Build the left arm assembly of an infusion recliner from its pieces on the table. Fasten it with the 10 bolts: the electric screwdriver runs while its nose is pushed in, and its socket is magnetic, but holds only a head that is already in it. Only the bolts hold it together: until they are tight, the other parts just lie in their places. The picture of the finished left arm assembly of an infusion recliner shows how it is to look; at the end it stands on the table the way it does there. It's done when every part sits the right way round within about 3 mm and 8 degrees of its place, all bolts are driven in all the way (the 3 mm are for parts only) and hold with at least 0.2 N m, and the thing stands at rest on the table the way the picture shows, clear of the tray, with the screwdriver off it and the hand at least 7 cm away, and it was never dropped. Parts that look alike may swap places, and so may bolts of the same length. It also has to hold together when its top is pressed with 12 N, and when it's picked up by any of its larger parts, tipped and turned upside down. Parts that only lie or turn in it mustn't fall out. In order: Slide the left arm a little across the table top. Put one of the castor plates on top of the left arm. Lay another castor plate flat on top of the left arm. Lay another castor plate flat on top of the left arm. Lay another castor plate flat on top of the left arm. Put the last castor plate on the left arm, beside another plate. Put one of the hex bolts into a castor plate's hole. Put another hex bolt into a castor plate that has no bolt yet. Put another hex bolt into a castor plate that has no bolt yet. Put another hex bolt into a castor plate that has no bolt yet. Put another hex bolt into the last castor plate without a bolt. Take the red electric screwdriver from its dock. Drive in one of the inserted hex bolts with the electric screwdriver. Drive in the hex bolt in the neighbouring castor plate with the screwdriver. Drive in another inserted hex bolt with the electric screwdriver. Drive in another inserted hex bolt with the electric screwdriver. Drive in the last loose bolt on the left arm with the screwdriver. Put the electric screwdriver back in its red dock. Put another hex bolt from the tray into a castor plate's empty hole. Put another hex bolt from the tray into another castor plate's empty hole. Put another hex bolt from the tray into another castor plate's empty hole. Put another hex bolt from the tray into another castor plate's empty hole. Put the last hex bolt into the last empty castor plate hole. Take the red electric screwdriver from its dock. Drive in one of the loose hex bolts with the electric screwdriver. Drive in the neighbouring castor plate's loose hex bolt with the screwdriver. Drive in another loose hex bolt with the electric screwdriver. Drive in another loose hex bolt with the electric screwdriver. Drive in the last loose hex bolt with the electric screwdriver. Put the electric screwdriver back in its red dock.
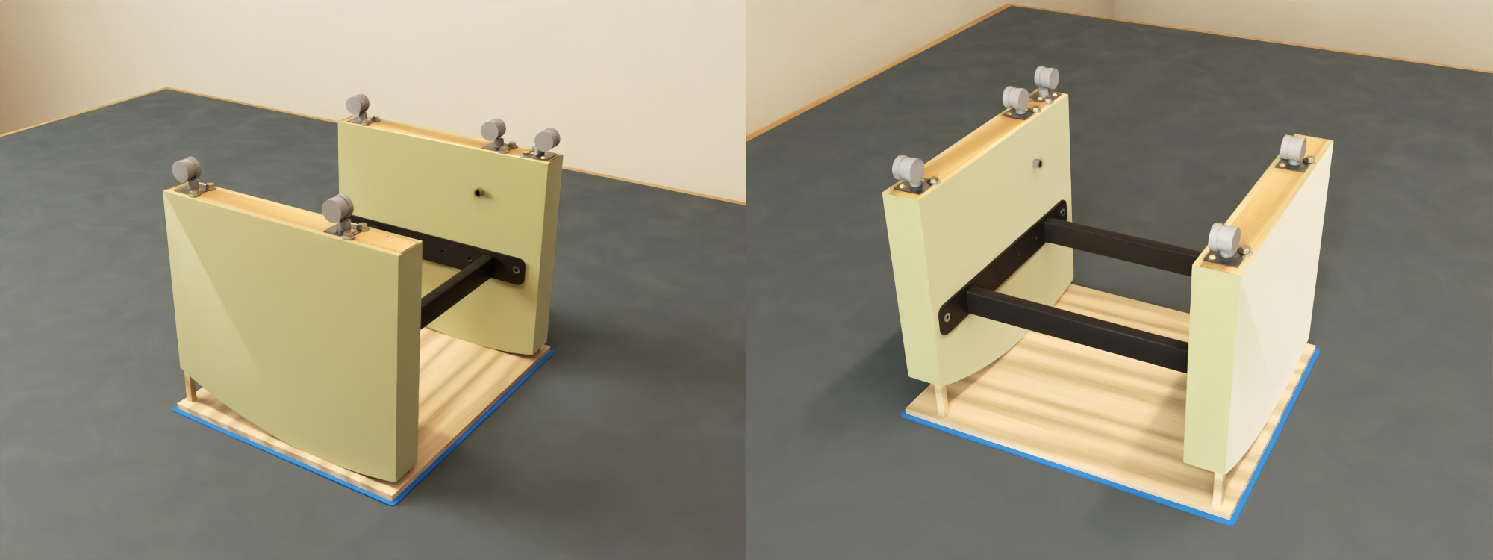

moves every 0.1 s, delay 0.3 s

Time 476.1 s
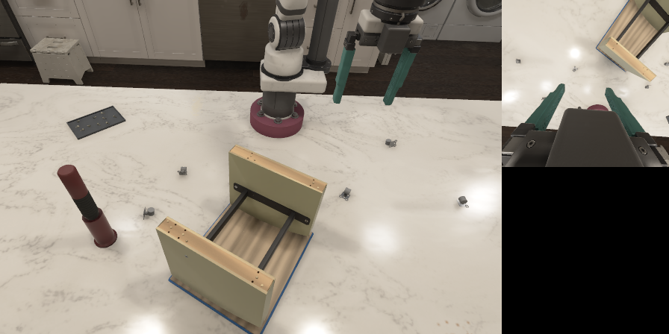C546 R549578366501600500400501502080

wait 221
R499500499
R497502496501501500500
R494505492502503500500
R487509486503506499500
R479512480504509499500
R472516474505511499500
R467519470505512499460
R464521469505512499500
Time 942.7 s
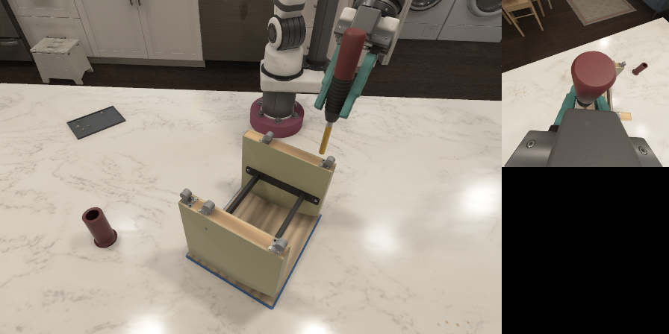C546 R530572347464574443416501554030

hold
hold
hold
hold
hold
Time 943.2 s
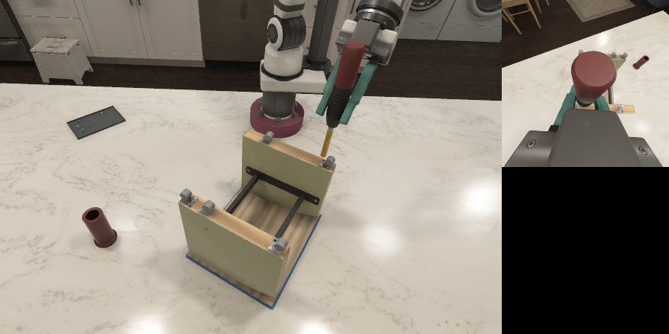C546 R532577350464575444416501555030

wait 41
R500501500
R500503499
R500505499
R501507499
R500508499
R499506500
R499504500
R500502501
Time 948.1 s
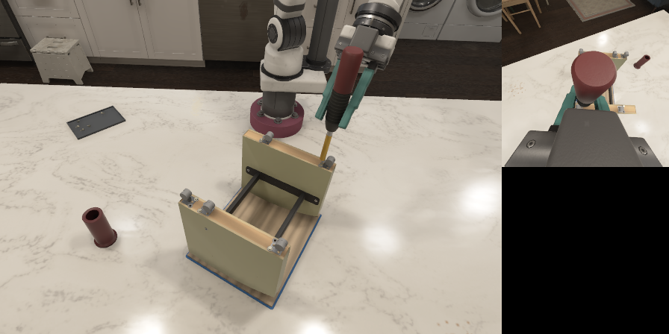C546 R532579350464575444417501555030

R501501501
R501501501
R500501500
R500501500
R500501500
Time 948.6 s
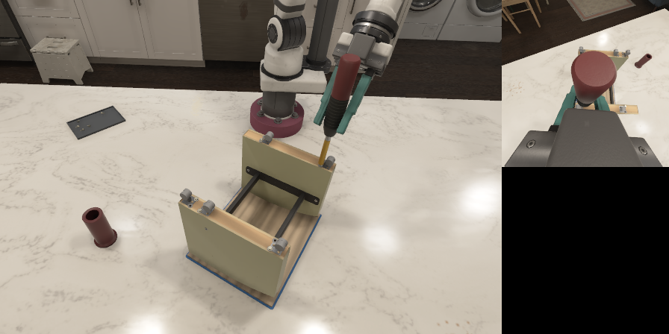C546 R532582350464575444416501555030

hold
hold
hold
hold
hold
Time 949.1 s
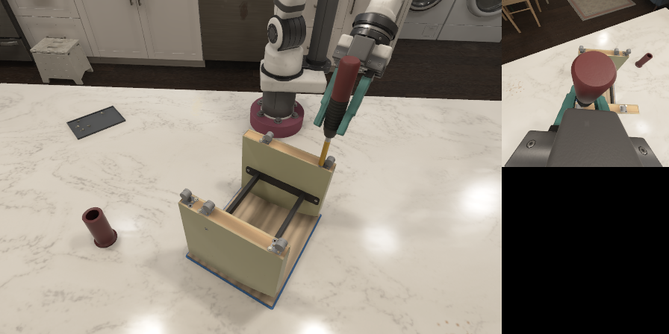C546 R532582350464575444416501555030

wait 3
R500501500
hold
R500503500
hold
R500503500
R500503500
hold
R500503500
R500504500
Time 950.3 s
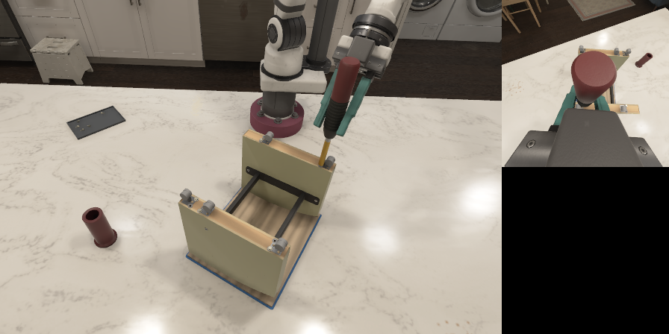C546 R532583350464575444416501555030

hold
hold
R500503499
R500504499
hold
